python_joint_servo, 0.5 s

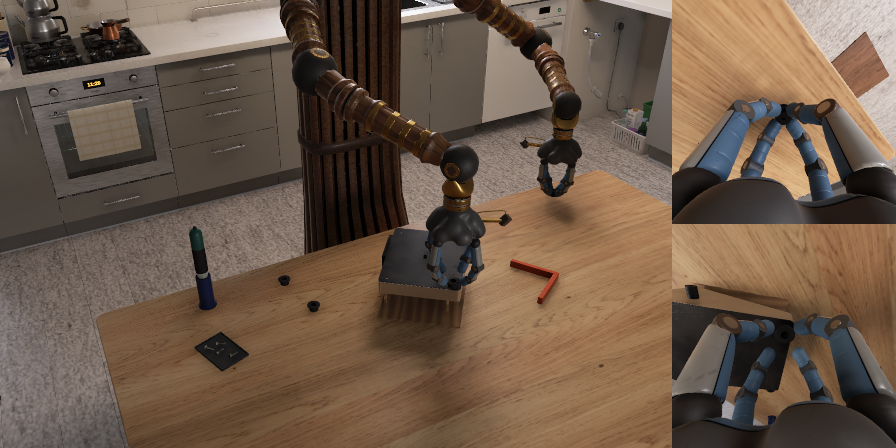R joints 24 82 -106 55 92 -71 107, 859 -211 920, 0 0 -100, 27 -96 0, 46, tips 0 -33 179, 33 0 179, 0 32 179, -33 0 179. L joints 90 57 -112 112 51 -84 30, 490 427 804, 0 -1 -100, -100 0 0, 18, tips 0 18 179, 19 0 180, 0 -19 180, -19 0 178. Torso joints 434. Base. Camera 1919 -974 1832, -78 35 -51, 43 90 -4
right.servo_j([0.423, 1.424, -1.859, 0.966, 1.610, -1.243, 1.860])
right.gripper.move(0.046)
right.move_thumb(0.000, -0.033, 0.179)
right.move_index(0.033, 0.000, 0.179)
right.move_middle(0.000, 0.032, 0.179)
right.move_ring(-0.033, 0.000, 0.179)
left.servo_j([1.577, 0.992, -1.963, 1.954, 0.891, -1.473, 0.530])
left.gripper.move(0.018)
left.move_thumb(0.000, 0.018, 0.179)
left.move_index(0.019, 0.000, 0.180)
left.move_middle(0.000, -0.019, 0.180)
left.move_ring(-0.019, 0.000, 0.178)
torso.move(0.434)
base.move(0.000, 0.000, 0.000)

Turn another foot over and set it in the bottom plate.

right.servo_j([0.588, 1.419, -1.748, 1.158, 1.697, -1.199, 1.762])
right.gripper.move(0.047)
right.move_thumb(0.000, -0.034, 0.179)
right.move_ring(-0.034, 0.000, 0.179)
left.servo_j([1.523, 0.963, -1.823, 1.975, 1.092, -1.510, 0.521])
left.gripper.move(0.003)
left.move_thumb(0.000, 0.010, 0.175)
left.move_index(0.006, 0.000, 0.173)
left.move_middle(0.002, -0.005, 0.173)
left.move_ring(-0.010, 0.000, 0.174)
torso.move(0.436)
